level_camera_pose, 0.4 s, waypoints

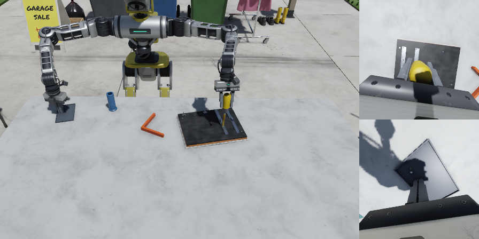R -660 963 1161, 0 100 0, 98 0 -22, 2. L 229 810 1023, 3 93 -37, -100 0 -9, 37. Base. Camera 978, 0 66 75, 100 0 0
R335741540500600500598500478002 L557703506503593463400500491037 B500500500

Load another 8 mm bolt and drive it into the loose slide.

R335741540500600500598500478000 L557704506503593463400500491027
